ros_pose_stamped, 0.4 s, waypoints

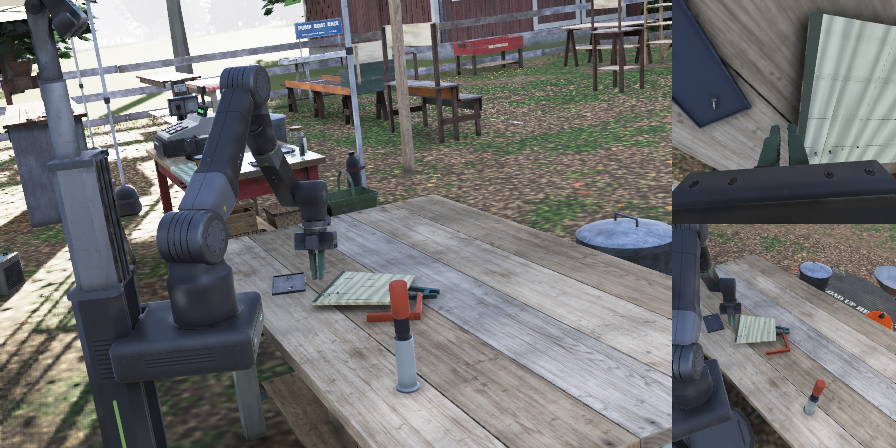R 295 394 54, -5 -19 -98, 97 -25 0, 9. Base. Camera 412 -1543 740, -3 96 -27, 99 -1 -11
pose: {position: {x: 0.2950, y: 0.3942, z: 0.0541}, orientation: {x: 0.788, y: 0.608, z: -0.079, w: 0.058}}
gripper: {position: 0.0092}
base: {forward: 0.0000, left: 0.0000, turn_left: 0.000}

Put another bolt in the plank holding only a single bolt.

pose: {position: {x: 0.2604, y: 0.4489, z: 0.0515}, orientation: {x: 0.814, y: 0.500, z: -0.254, w: 0.152}}
gripper: {position: 0.0096}
base: {forward: 0.0000, left: -0.0001, turn_left: 0.000}
